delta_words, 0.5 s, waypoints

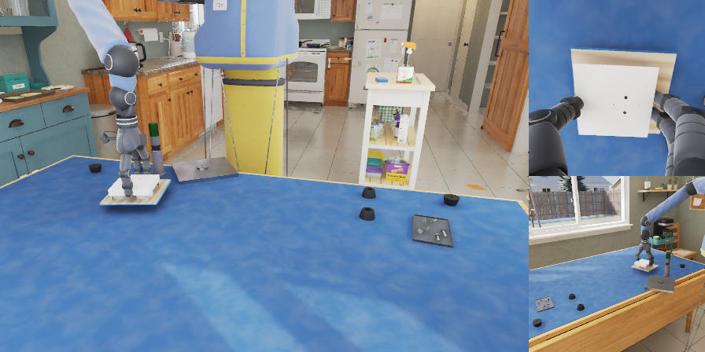R -403 456 1074, 0 100 -1, 2 1 100, 103, tips 0 -62 177, 15 64 179, -15 64 179. Base. Camera 522, 0 38 93, 100 0 0

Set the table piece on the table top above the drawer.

R right 2 down 27 away 1 tipaway 0 close 15t500518500i500488500m500487500 B500500500
